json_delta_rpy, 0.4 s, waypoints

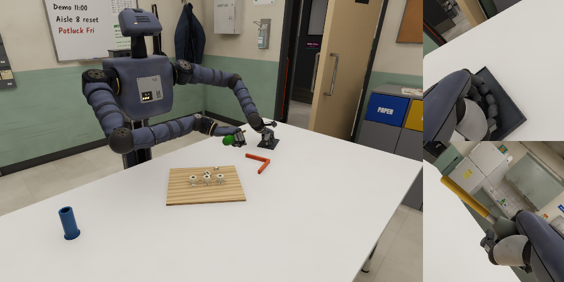R 583 129 162, 58 17 -80, 65 49 58, 0, tips 36 62 103, 19 34 72, 5 33 72, -9 28 69, -21 28 68. L 449 542 -3, 17 9 -98, 15 -99 -7, 0, tips 18 -40 105, 19 -54 107, 6 -44 66, -10 -42 59, -22 -40 54. Camera 1186 -616 624, -66 63 -41, 69 73 0

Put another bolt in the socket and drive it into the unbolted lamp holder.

{"right": {"position": {"x": -0.5, "y": 0.3, "z": 1.0}, "rotation": {"roll": -0.2, "pitch": 0.2, "yaw": 0.0}, "thumb": {"thumb_x": -1.6, "thumb_y": 3.3, "thumb_z": -1.1}, "index": {"index_x": 1.8, "index_y": 11.0, "index_z": -17.0}, "middle": {"middle_x": -1.0, "middle_y": 10.0, "middle_z": -16.0}, "ring": {"ring_x": -1.3, "ring_y": 14.0, "ring_z": -18.6}, "little": {"little_x": -1.4, "little_y": 12.9, "little_z": -22.0}}, "left": {"position": {"x": -0.2, "y": 0.3, "z": 3.8}, "rotation": {"roll": 0.0, "pitch": 0.0, "yaw": -0.5}, "thumb": {"thumb_x": -0.2, "thumb_y": -0.7, "thumb_z": 0.0}, "index": {"index_x": 0.0, "index_y": 1.7, "index_z": -0.9}, "middle": {"middle_x": -0.1, "middle_y": -0.1, "middle_z": 0.1}, "ring": {"ring_x": -0.1, "ring_y": 0.6, "ring_z": 0.1}, "little": {"little_x": 0.2, "little_y": 0.0, "little_z": -0.2}}}
